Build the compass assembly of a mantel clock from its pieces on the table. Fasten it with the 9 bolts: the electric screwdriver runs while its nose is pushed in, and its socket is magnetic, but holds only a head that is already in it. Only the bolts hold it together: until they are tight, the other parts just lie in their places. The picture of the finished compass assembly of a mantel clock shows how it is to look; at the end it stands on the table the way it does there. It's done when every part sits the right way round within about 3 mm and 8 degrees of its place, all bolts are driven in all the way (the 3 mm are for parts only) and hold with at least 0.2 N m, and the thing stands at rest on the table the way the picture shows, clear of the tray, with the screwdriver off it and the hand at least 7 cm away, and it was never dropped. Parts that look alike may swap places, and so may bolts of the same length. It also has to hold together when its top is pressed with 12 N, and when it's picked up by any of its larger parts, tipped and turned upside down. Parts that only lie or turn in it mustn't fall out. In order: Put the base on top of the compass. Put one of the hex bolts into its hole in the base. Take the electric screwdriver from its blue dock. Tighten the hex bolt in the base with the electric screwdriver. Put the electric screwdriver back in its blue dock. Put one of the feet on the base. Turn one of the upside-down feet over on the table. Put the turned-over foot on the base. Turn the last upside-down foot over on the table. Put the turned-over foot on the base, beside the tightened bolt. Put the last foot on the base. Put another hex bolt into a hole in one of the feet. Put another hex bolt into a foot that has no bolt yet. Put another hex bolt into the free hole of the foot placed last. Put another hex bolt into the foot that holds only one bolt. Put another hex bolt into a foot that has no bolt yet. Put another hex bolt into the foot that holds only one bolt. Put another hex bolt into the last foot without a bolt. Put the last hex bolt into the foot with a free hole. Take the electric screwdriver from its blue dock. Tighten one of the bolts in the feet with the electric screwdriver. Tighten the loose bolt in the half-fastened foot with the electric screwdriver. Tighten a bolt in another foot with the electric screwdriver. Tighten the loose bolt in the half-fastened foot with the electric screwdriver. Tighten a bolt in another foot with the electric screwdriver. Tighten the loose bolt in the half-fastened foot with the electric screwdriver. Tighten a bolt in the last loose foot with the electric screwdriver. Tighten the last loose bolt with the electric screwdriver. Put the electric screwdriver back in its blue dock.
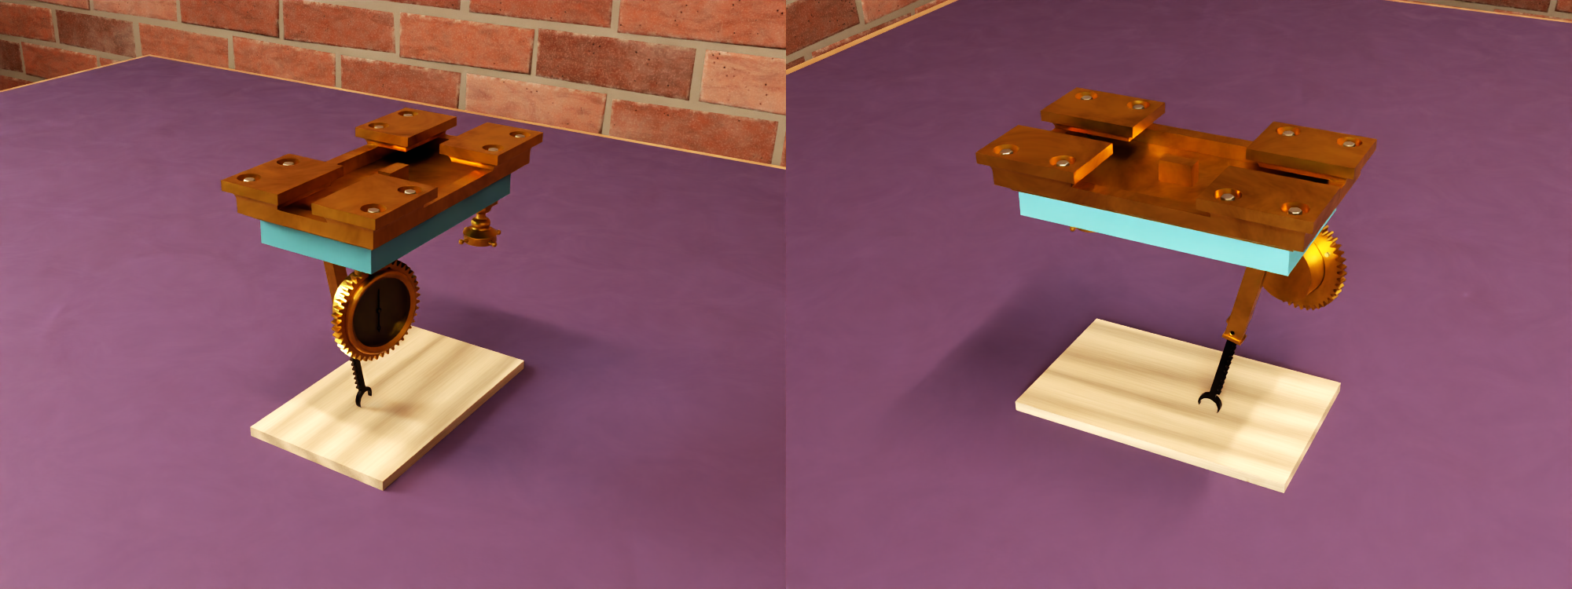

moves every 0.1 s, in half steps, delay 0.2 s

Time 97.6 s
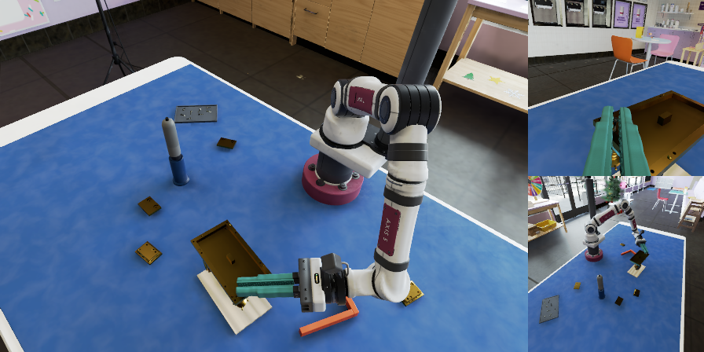C547 R489640315401516503503502600006

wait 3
R500502500
R500498500
hold
R501498498
hold
R502500501
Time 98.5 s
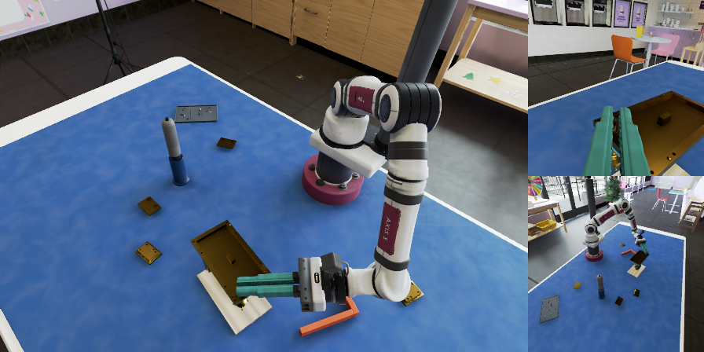C547 R489639315401517502503502600006

R501504503
R499506502
hold
hold
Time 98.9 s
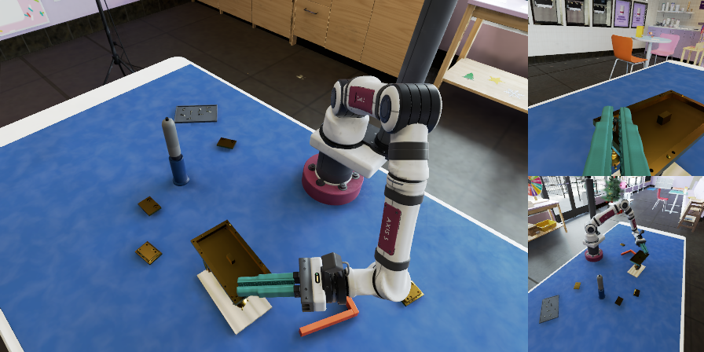C547 R489640315401517502503502600006

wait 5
R500500500
R500498500
hold
hold
R498500499
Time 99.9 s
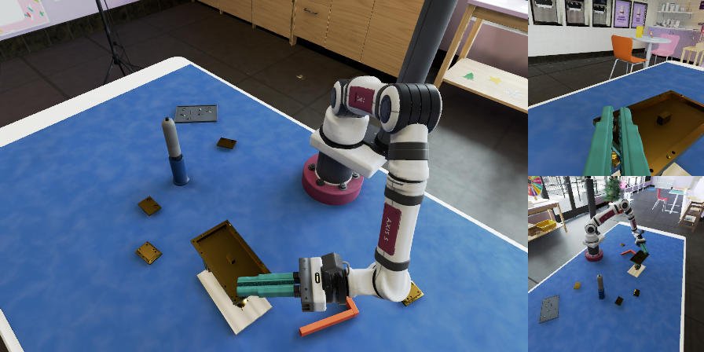C547 R489639315401517502503502600006

R497502501
R499504502
R502504501
R502504501
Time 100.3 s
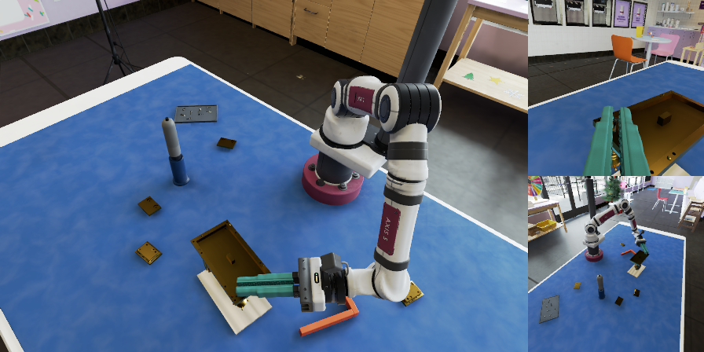C547 R489640315401517502503502600006

hold
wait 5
R501500498
R499500497502500501514
R499500497500500500507
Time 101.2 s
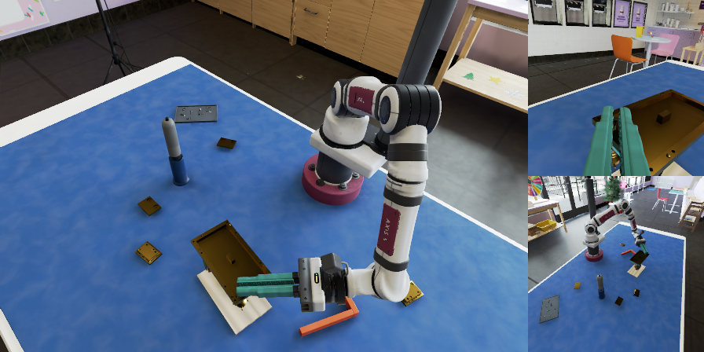C547 R489640315401517503503502600006

hold
R500500500
hold
hold
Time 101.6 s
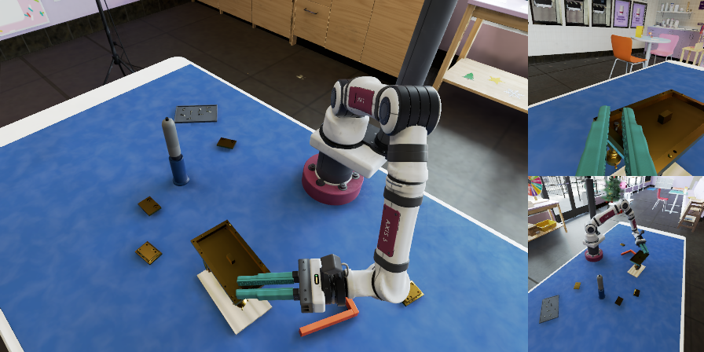C547 R489640315401517503503502600013

hold
hold
hold
hold
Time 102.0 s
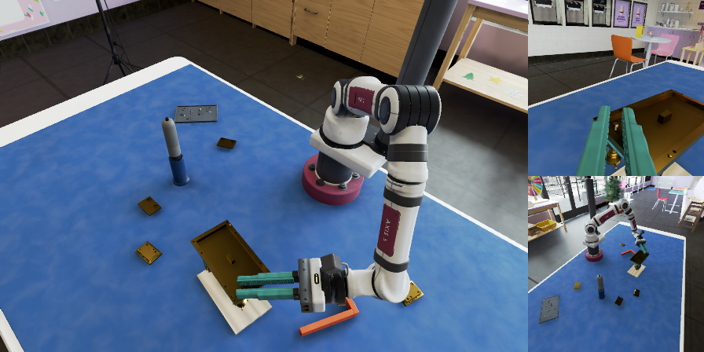C547 R489640315401517503503502600013

hold
hold
hold
hold
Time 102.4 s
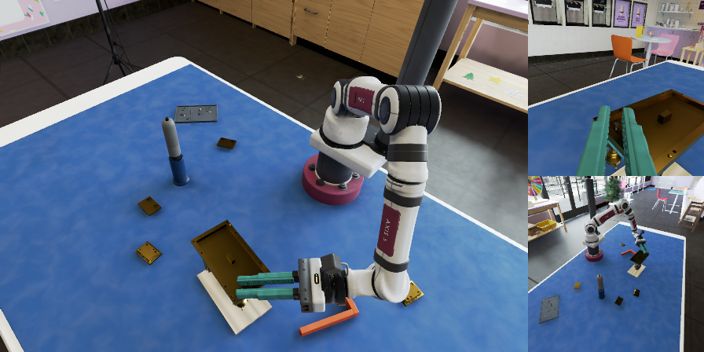C547 R489640315401517503503502600013

hold
hold
hold
hold
